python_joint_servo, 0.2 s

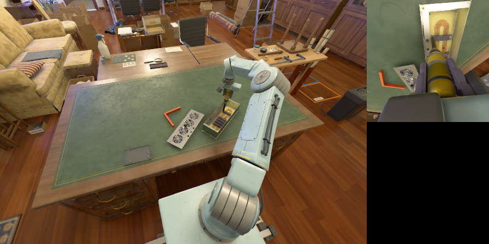R joints 47 63 44 63 -66 81 19, 639 -313 925, -2 -1 -100, -73 -68 2, 32. Torso joints 542. Base. Camera 13 162 1525, 62 -20 -76, -30 -95 0
arm.servo_j([0.826, 1.105, 0.772, 1.104, -1.157, 1.421, 0.326])
arm.gripper.move(0.032)
torso.move(0.542)
base.move(0.000, 0.000, 0.000)

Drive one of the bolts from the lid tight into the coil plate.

arm.servo_j([0.827, 1.108, 0.770, 1.116, -1.161, 1.400, 0.342])
arm.gripper.move(0.000)
